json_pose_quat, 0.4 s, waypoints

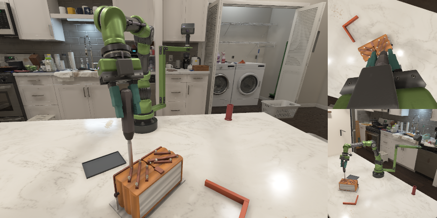R 341 -370 285, 33 -11 -94, -31 -95 0, 33. Camera 634 -599 417, -59 74 -33, 78 62 0
{"arm": {"position": [0.341, -0.370, 0.285], "rotation": [0.028, 0.972, -0.156, 0.172], "gripper": 0.033}}

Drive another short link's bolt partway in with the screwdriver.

{"arm": {"position": [0.341, -0.370, 0.286], "rotation": [0.027, 0.972, -0.157, 0.176], "gripper": 0.023}}
